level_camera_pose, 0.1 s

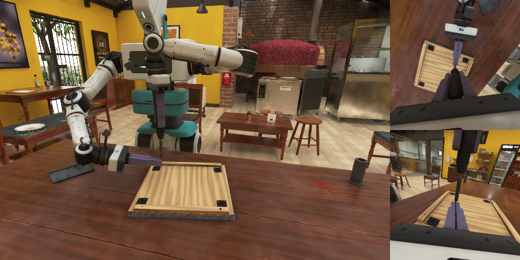R -134 365 724, 97 19 15, 15 0 -99, 2. L -123 210 725, 2 100 1, -43 0 90, 30. Base. Camera 440, 0 31 95, 100 -1 0
R466591431597519515515500401002 L469553431502600501457500590030 B500500500

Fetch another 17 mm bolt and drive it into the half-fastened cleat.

R466591431597519515515500401000 L469553431502600501457500590000
